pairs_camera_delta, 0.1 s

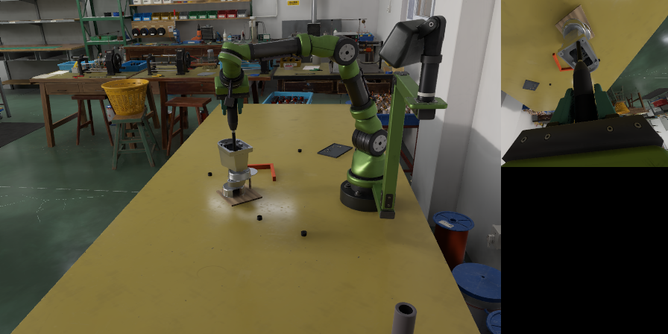R -58 -180 1239, -4 53 85, -99 9 -10, 37. Camera 648, -4 -92 -39

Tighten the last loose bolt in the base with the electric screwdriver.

position x=+0 y=+5 z=+3 rotation rx=+0.4 ry=+0.1 rz=+0.0 grip=-10
